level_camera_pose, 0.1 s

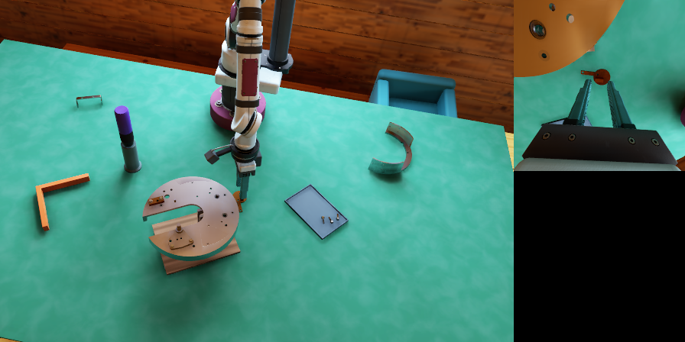R 33 995 750, 0 100 -1, -25 1 97, 30. Camera 1042, 6 77 63, 100 -7 0
R508749438500600499475501597030

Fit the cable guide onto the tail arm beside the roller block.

hold
